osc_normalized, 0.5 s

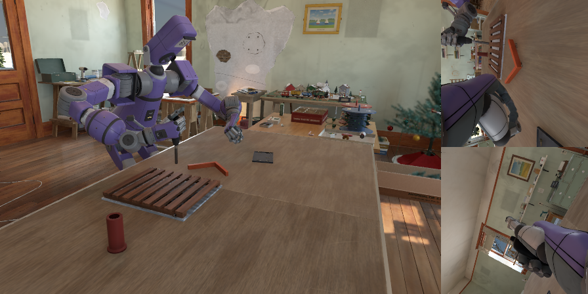R 547 -215 1005, -3 95 31, 100 0 10, 0, tips 66 95 79, 21 34 77, 5 29 65, -11 29 62. L 578 106 842, 69 11 -71, -2 99 13, 0, tips 18 -41 106, 19 -53 108, 7 -45 63, -10 -43 56. Base. Camera 1390 -1004 1237, -62 73 -29, 76 65 2

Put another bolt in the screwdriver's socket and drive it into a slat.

[0.000, 0.000, 0.000, 0.000, 0.000, 0.000, 1.00, 0.000, 0.000, 0.000, 0.000, 0.000, 0.000, 0.000, 0.000, 0.000, 0.000, 0.000, 0.000, -0.151, -0.309, 0.066, 0.189, -0.398, -0.326, 0.99, 0.000, 0.000, 0.000, 0.000, 0.000, 0.000, 0.000, 0.000, 0.000, 0.000, 0.000, 0.000, 0.000, 0.000, 0.000]
